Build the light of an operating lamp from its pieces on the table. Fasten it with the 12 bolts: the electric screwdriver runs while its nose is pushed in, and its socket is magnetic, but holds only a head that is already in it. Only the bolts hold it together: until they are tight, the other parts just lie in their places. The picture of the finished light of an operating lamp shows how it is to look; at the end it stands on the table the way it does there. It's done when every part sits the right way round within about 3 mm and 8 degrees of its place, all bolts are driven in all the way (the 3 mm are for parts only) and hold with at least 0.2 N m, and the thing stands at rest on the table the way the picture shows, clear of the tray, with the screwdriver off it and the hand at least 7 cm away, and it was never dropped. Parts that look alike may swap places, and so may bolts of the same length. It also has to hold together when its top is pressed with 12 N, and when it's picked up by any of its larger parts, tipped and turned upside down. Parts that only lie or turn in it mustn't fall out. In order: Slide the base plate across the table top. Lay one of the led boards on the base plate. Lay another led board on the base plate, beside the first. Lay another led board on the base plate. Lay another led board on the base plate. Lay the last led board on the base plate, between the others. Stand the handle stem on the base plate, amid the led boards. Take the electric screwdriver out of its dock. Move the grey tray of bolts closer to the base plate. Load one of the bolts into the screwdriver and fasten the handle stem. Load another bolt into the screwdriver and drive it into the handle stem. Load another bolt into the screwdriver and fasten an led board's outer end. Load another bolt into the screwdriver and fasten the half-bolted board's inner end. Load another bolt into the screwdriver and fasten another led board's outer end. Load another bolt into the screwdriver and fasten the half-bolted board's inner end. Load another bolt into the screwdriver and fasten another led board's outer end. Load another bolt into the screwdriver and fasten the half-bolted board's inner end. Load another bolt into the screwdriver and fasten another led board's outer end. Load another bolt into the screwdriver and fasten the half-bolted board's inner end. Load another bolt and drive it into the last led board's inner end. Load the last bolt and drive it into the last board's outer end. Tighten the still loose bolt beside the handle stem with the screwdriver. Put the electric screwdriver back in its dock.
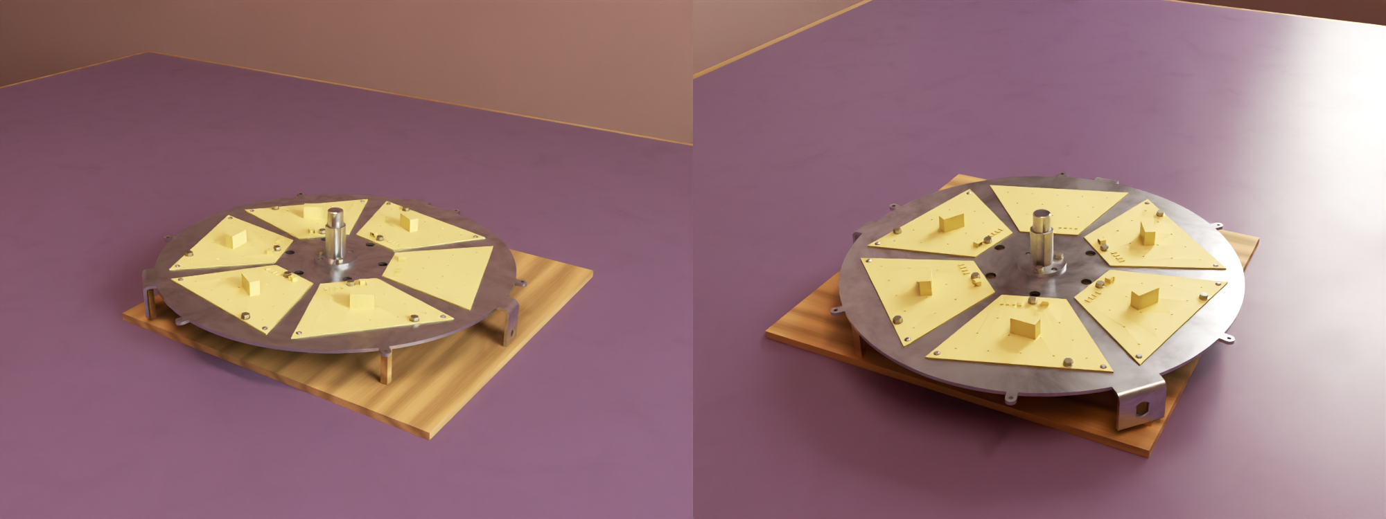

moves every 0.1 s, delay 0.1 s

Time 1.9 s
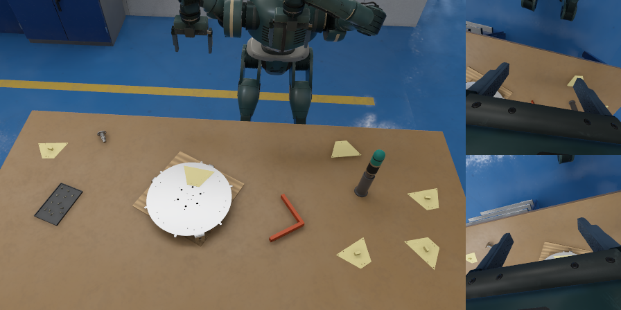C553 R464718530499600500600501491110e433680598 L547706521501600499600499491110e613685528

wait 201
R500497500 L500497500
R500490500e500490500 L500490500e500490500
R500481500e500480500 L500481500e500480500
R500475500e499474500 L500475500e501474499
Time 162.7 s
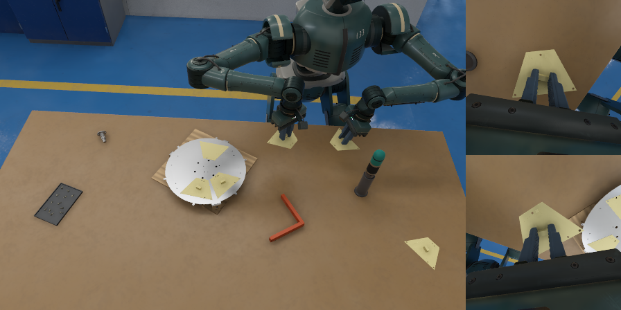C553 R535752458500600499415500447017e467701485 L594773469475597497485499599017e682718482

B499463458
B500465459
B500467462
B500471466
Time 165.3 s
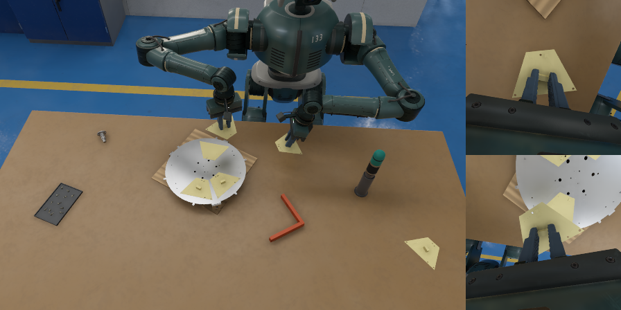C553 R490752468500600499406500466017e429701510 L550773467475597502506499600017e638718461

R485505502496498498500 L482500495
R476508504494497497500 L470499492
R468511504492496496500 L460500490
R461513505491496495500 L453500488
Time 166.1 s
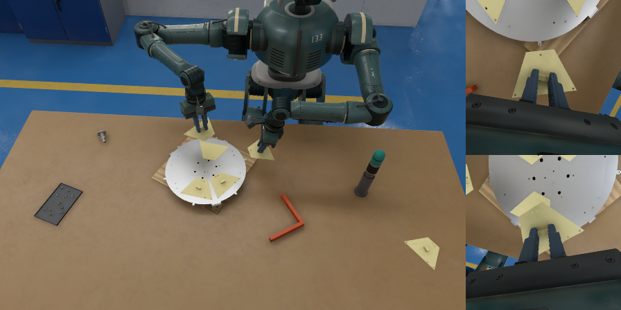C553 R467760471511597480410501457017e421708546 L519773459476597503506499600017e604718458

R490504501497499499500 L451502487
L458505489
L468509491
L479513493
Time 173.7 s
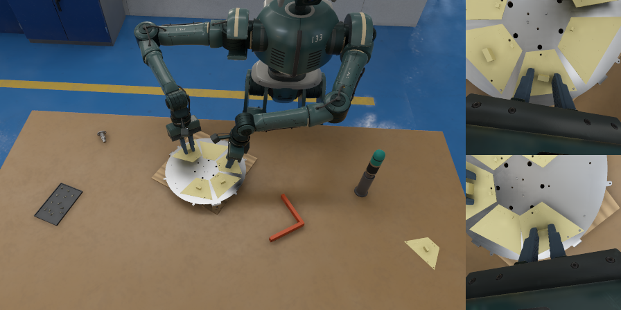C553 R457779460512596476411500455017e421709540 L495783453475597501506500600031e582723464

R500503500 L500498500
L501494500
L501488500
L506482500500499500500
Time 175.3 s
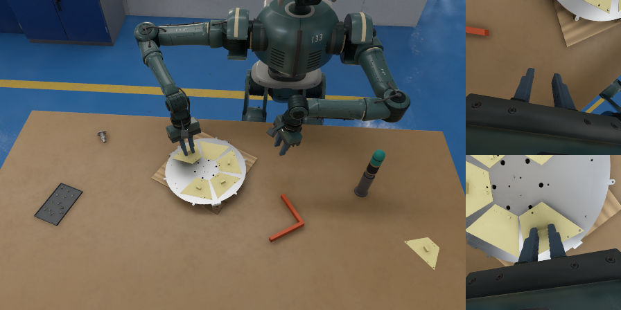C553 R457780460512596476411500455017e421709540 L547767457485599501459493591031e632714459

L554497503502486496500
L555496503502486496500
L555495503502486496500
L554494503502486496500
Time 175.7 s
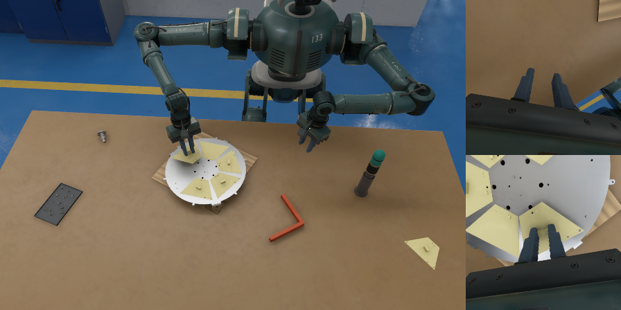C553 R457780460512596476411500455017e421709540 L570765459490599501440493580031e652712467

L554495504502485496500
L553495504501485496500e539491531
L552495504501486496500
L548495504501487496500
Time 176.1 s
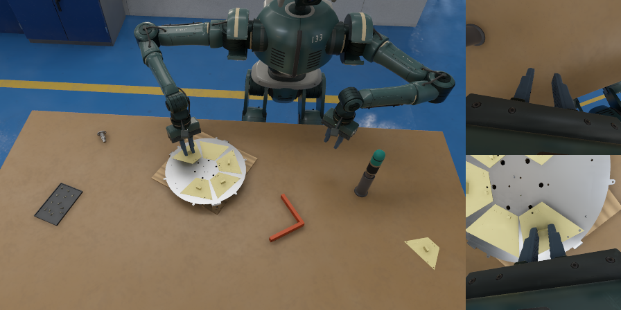C553 R457780460512596476411500455017e421710540 L592763460494600500424495565031e669709480

L544496504501488496500
L535497503500491497500
L523498502500494498500
L512499501500496499500
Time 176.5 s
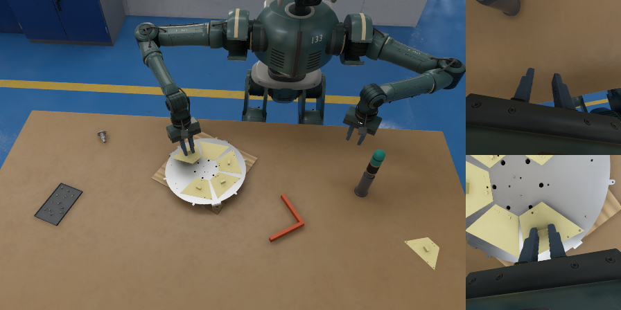C553 R457780460512596476411500455017e421710540 L609761462498600501415498553031e678709492

hold
hold
hold
hold
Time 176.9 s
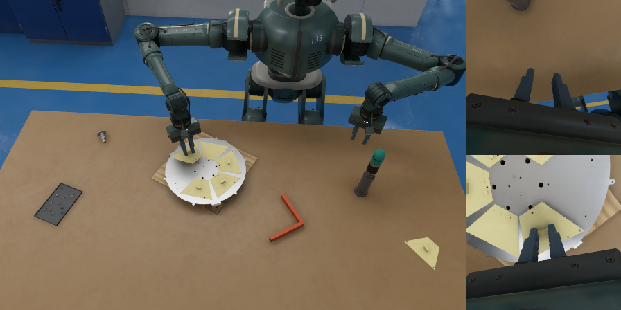C553 R457780460512596476411500455017e421710540 L611761462499600501414499550031e679709493

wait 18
R500503500
R499506500500499500500
R499507500
R499505500
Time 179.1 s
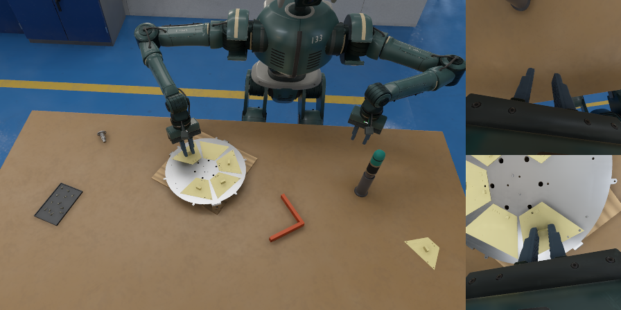C553 R457782460513596476411500455017e421710540 L611761462499600501414499550031e679709493

hold
R500501499
hold
R501501501
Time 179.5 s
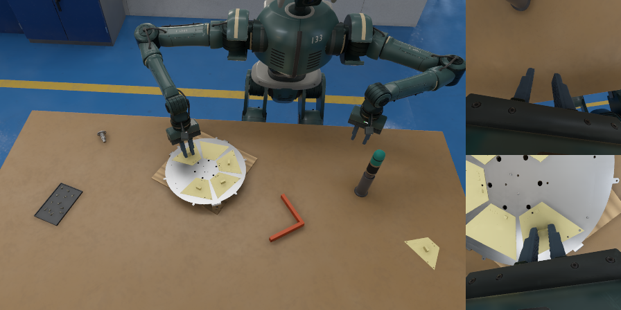C553 R457783460513596476411500455017e421710540 L611761462499600501414499550031e679709493

hold
R500500502
R500501501
hold
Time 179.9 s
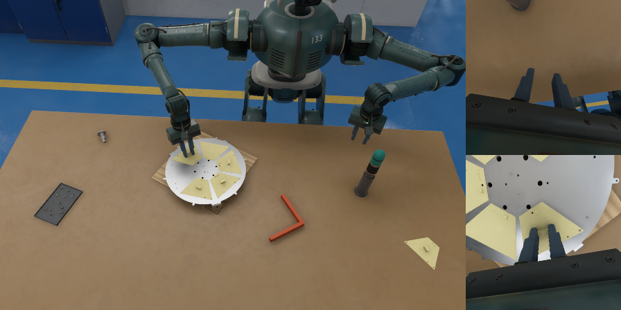C553 R457783461513596476411500455017e421710540 L611761462499600501414499550031e679709493

hold
R501501500
R500501500
R499501500500500500500
R499502500
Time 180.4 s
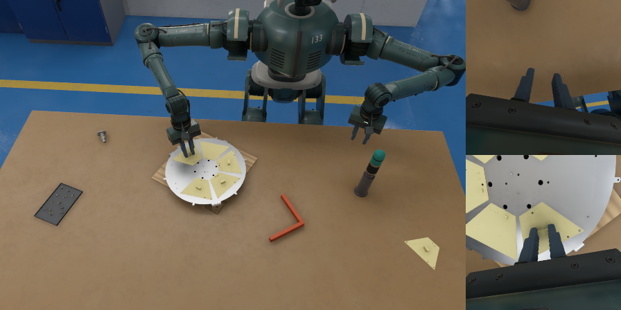C553 R457783461513596476411501455017e421710540 L611761462499600501414499550031e679709493

R500502499
R501503499
hold
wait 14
R500502500501500499500
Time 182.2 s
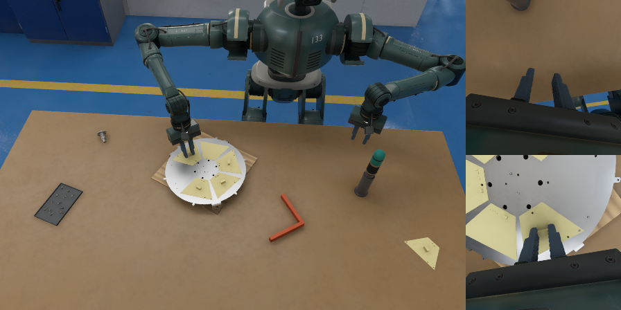C553 R457783460513596476411501455017e421710539 L611761462499600501414499550031e679709493

R500500500503500498500
hold
R499500500
hold
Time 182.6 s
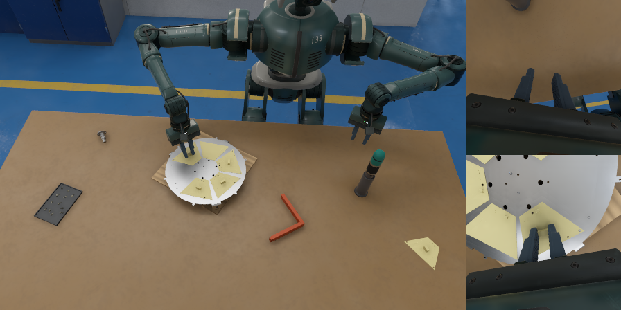C553 R457783461514597479411503455017e421710539 L611761462499600501414499550031e679709493

R498501500
R499501500
R500502500
hold
R500502501
R500503501
hold
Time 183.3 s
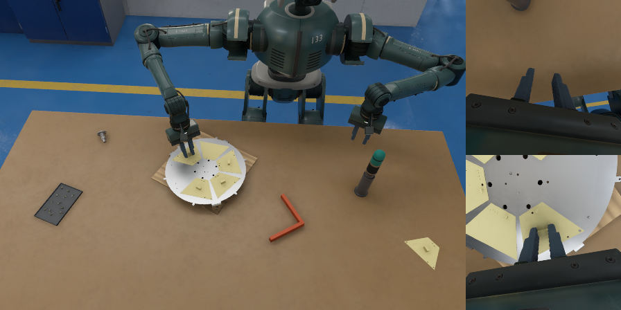C553 R457783461514597478411503455017e421710539 L611761462499600501414499550031e679709493

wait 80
R500503500
hold
hold
hold
hold
hold
L501499499500500500497
L504497496499499499507
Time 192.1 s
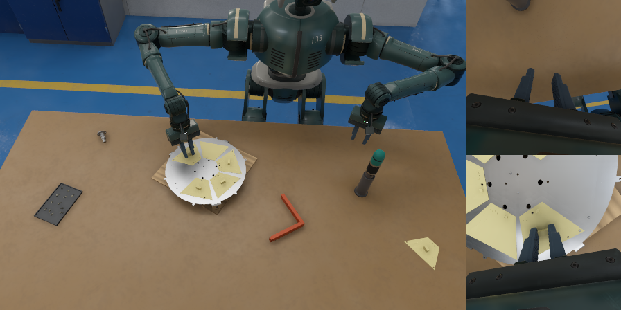C553 R457783461514597479411503455017e421710539 L611761462499600501414499551030e679709493

L509494492498497499500
R500502500 L517488487497495499500
R500502500501500500514 L524482482496493499500
R500501500 L529477476494491499500
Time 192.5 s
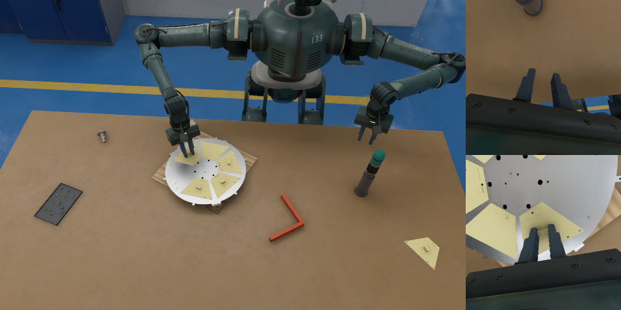C553 R457783461514597479411503455019e421710539 L618756457501600496410502544028e681707497

L532475472493489498500
L533477470493489499500e504492509
L531482468493489499500
L526493465493489499500
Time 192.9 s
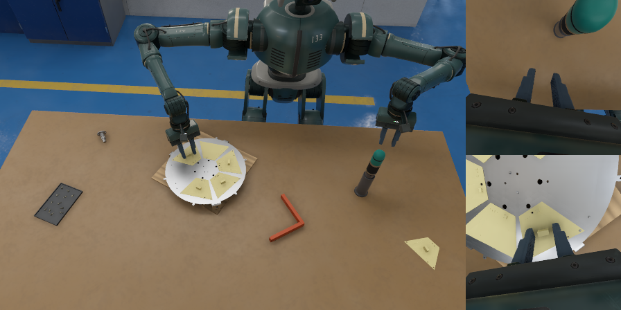C553 R457783461514597479411503455031e421709538 L631747444503599487405507529028e683704501

L522503461493490499500
R500499500 L518511456492490500500
R500496500 L516518453492489500500
R500490500 L514521452492489500500
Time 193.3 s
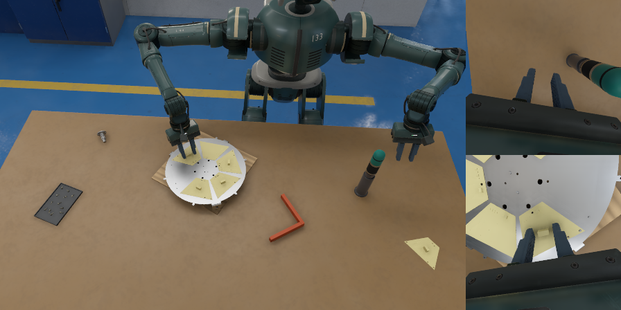C553 R457783461514597479411503455031e421709538 L639751426506597477401509513028e681706496

R498484500500502499513 L514521452492490500500e490504482
R494480502502507499500 L513520453491490501500
R488481504504514498500 L513519453491490501500
R478487507507524498500 L513520453491490501500
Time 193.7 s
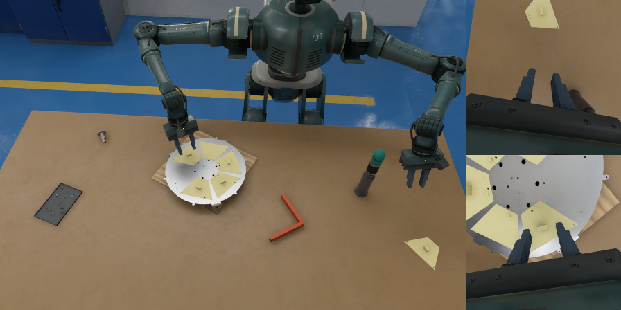C553 R454775462514597481407506465044e421708541 L645759405509594468400509496028e676709488

R469493510509532497500e500503512 L513520452491490502500
R463498512510537497500 L513519452491490502500e480509478
R459500514510540498500e500502511 L513518454492491502500
R457500514510541500500 L511516458492492502500e477507478
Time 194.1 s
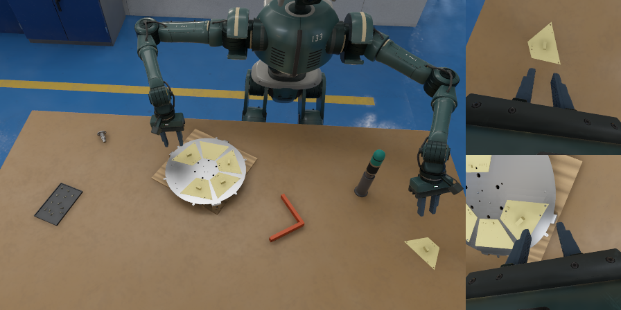C553 R439773467509599488402511518044e421707546 L651767385512590458402504481028e667713479

R456500514509541500500e500504508 L509516465493493502500
R457499513508542501500 L505508474494495501500
R459502514508542502500 L503507485497497501500
R459500513508542503500
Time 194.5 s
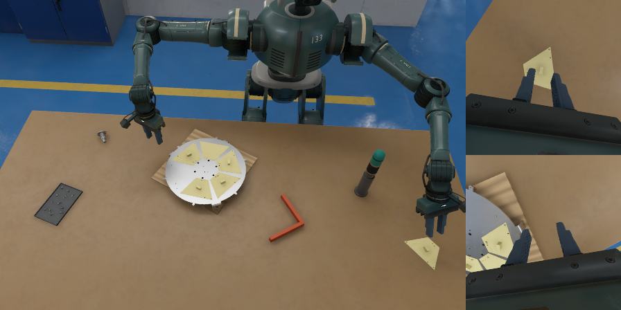C553 R422773474504600496431505573044e421708549 L654772374514587453404501473028e660716473

R459499513508541504500 L500502498499499500500
R460500514507542505500
R460501514506542506500
R458500513506541507500
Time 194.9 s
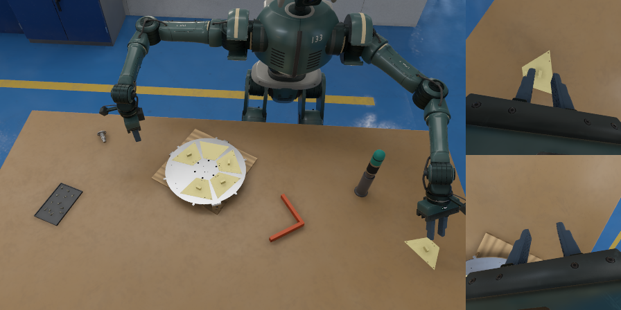C553 R405773480499600506487494599044e421708548 L654772373514587453404500472028e660717472

R457499512505541508500
R457499512505542509500 L500500500
R458500513504541510500
R459501513503541511500
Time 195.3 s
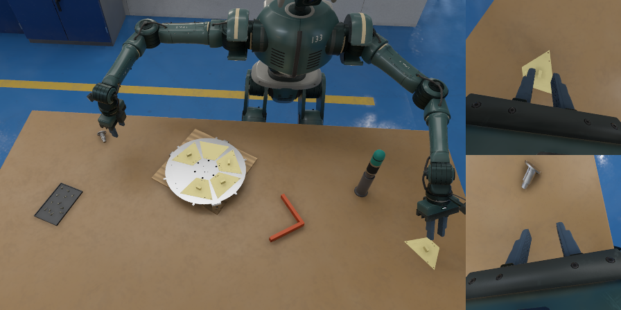C553 R387773485493599516547489587044e421709543 L654772373514587453404500472028e660717472

R461502513503540511500e500499484
R466504511502536511500
R472507508502530510500
R481507506501521508500
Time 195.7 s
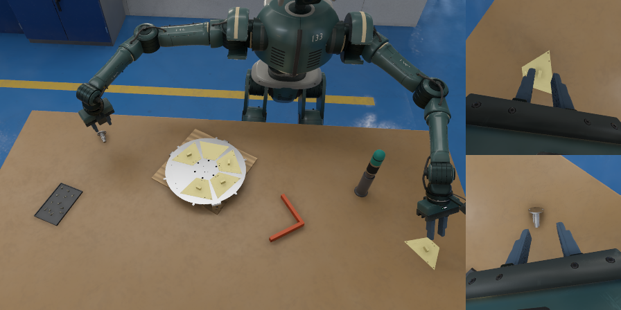C553 R372775489489597524587497550044e422709535 L654772373514587453404500472028e659716472

R489505503500513505500
R495503502
R499501501500501501500
hold
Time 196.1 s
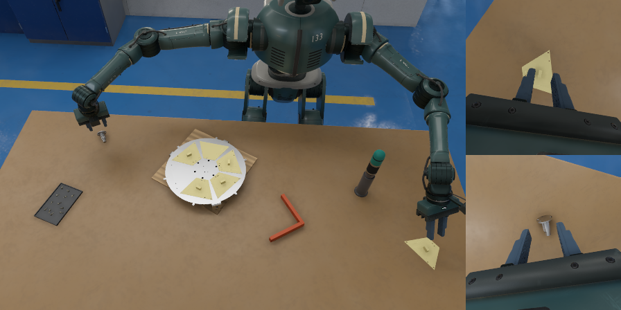C553 R369776490488596525592501540044e422710534 L654772373514587453404500472028e659716472

hold
hold
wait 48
R500502499 L500503500
R501509499 L501511498
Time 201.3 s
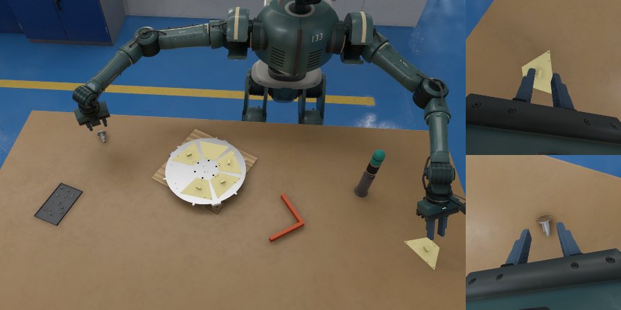C553 R370776490488596525592501540044e422710534 L654772373514587453404500472028e659716472

R503518498501500500500 L501521496
R503525497501499500500 L502530494500501500500
R502527498 L502534495
R499523501 L502530497
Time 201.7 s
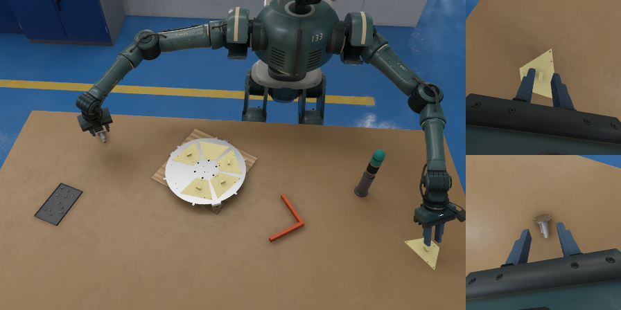C553 R370786489487596526591501541044e422712531 L655784371513587453404500473028e655721470

R498518503 L500523499
R498514504 L500516499
R499509503 L500510499
R499504501
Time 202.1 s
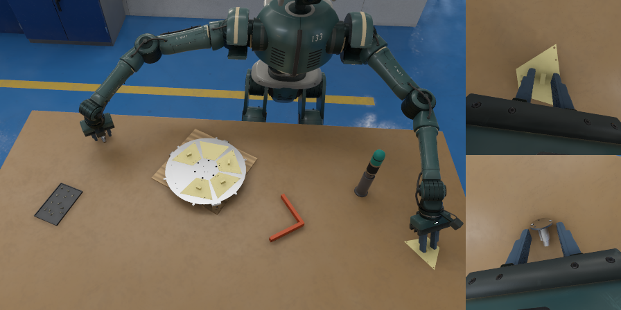C553 R370792491487596526591501541044e423714530 L655792371514587453404500473028e652725469

R500501500
hold
R500500500500500500464 L500499500500500500472
hold
L500500500
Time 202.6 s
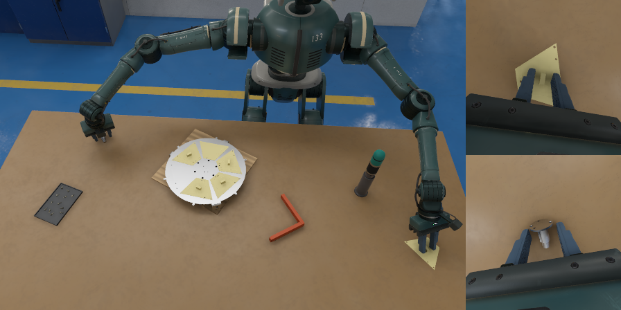C553 R370792491487596526591501541038e423714530 L655792371514587453404500473024e652725469

hold
hold
hold
hold
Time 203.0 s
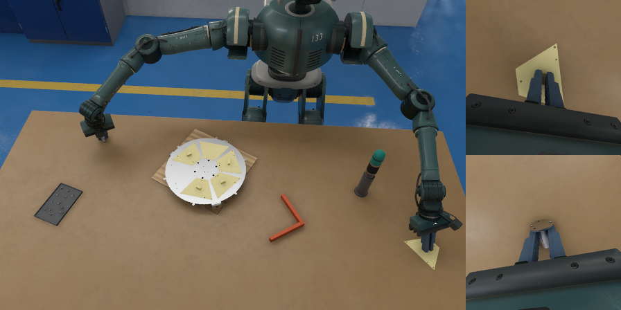C553 R370792491487596526591501541016e423714530 L655792371514587453404500473007e652725469

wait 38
R500498500 L500498500
R500494500 L500494500
R503488499500498499500 L498486501
R507482499500495499500 L495478503
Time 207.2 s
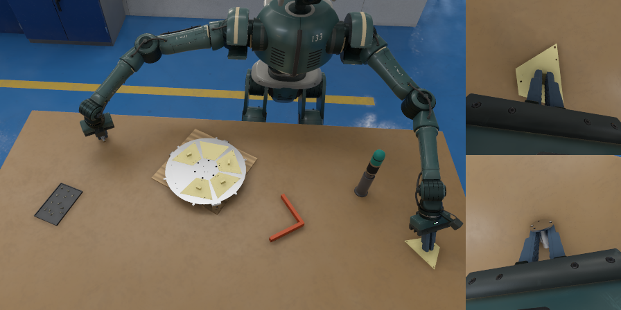C553 R370790490488596526591501542016e422713531 L654789371514587453404500473007e653724469

R516480497501489497500 L490470506500501500500
R527481495501482494500 L484464509500502500500
R538485494501474492500 L477461512501503500500
R546488494501468491500 L473459514501504500500
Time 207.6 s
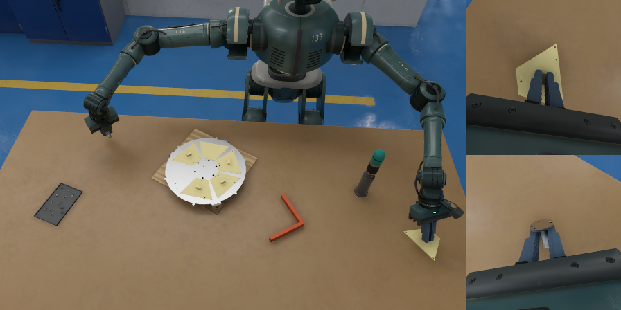C553 R381782489488596524577494563016e421709539 L648774374512587452403501476007e659717473

R551489493501464490500 L471458515501504500500
R553489491501463490500 L471457516501503500500
R553490490501463491500 L471458516500503500500
R552491490500463491500 L469462516500504500500
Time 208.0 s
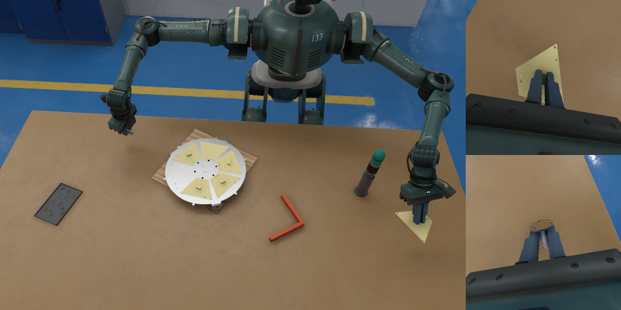C553 R403777485489598518532486594016e421707546 L635756381510587452402501481007e663710475

R552491492500463491500 L466469517501504500500
R552492491500463491500 L462477519501503501500e497488497
R552492490500463492500e500502495 L458487521501503501500
R553492490500462493500 L454494522500504500500e492495494
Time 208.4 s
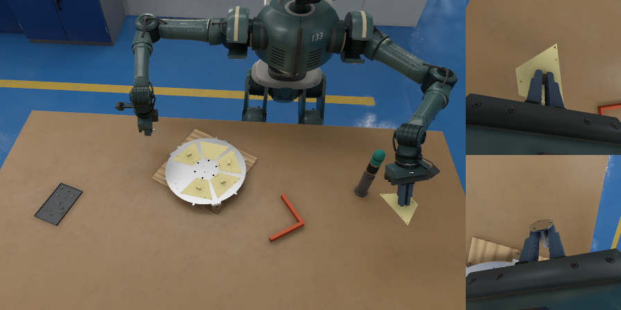C553 R424773482492599513477485596016e421706547 L620746390507587452401500486007e662706474

R553491490500462494500 L453500522500504500500
R552489490499463494500 L453499523500503500500
R552489492499463494500e500499482 L453501524501503500500
R553490493499463494500 L453501523501504500500
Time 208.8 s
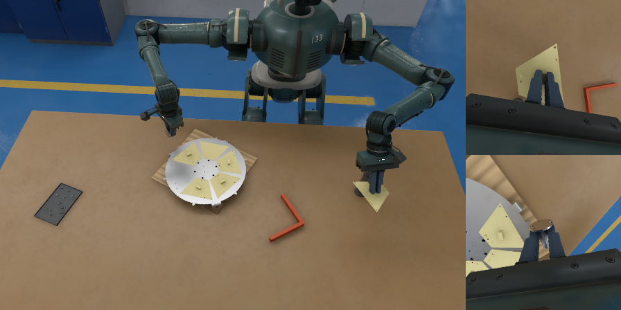C553 R446769478494599508428490569016e421708541 L599746400505587451400501491007e657704470

R553491492498463495500 L453501523500504500500
R552492491498463496500 L453502524500503500500
R552491491498463496500e505502465 L453500524500503500500
R552491491498463496500 L454499523500504500500
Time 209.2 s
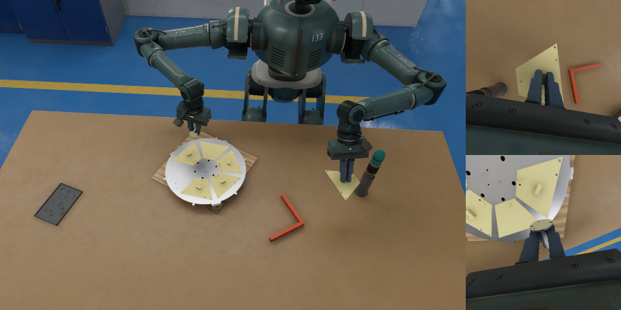C553 R469765474497600503402496520016e422710528 L579746410503587451400501496007e647703464

R549491491498465497500 L455502524500504500500
R545492491498468498500 L457506524501504500500
R535493492498475498500e511500469 L460513523500504501500
R524496494499483498500 L465523520500503501500
